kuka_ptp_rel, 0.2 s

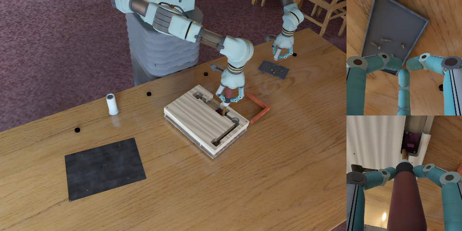R joints 101 -4 -118 44 -89 94 109, 624 9 180, 0 1 -100, 9 100 1, 26, tips 0 -22 145, 21 11 145, -14 8 143. L joints 88 77 -106 98 -118 85 173, 414 499 59, 0 0 -100, -100 6 0, 9, tips 0 12 132, 11 -6 133, -11 -6 132. Torso joints 332. Base. Camera 1208 -554 1002, -56 30 -77, 45 89 1

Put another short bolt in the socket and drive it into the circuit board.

R: PTP_REL {A1 -0.49, A2 -0.07, A3 -0.05, A4 -0.20, A5 -0.08, A6 -0.36, A7 0.09}
R: GRIP(10.9)
R: SET_thumb({thumb_x 0.0, thumb_y 0.0, thumb_z -1.0})
L: PTP_REL {A1 -0.02, A2 -0.09, A3 0.00, A4 -0.13, A5 0.05, A6 0.00, A7 -0.05}
